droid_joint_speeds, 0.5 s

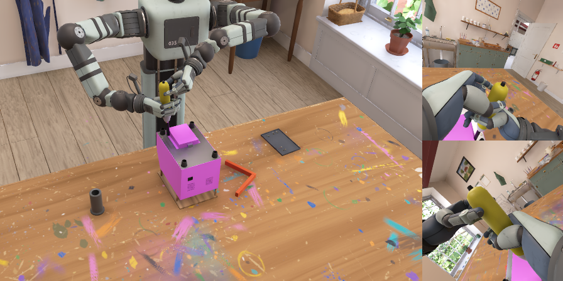R joints 118 51 16 107 -59 -5 8, 527 -146 326, 1 99 11, 100 -2 0, 0, tips 12 46 97, 18 40 104, 4 34 101, -9 36 100. L joints 106 13 85 96 27 22 11, 526 -193 377, -2 -91 -42, -100 2 0, 16, tips 13 -20 104, 13 -59 105, 6 -38 52, -8 -36 47. Torso joints 725. Base. Camera 1753 -579 1218, -71 32 -63, 37 93 7

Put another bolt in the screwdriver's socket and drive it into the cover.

[0.00, 0.00, 0.00, 0.00, 0.00, 0.00, 0.00, 1.00, 0.000, 0.000, 0.000, 0.000, 0.000, 0.000, 0.000, 0.000, 0.000, 0.000, 0.000, 0.000, 0.00, 0.00, 0.00, 0.00, 0.00, 0.00, 0.00, 0.99, 0.000, 0.000, 0.000, 0.000, 0.000, 0.000, 0.000, 0.000, 0.000, 0.000, 0.000, 0.000, 0.000, 0.000, 0.000, 0.000]
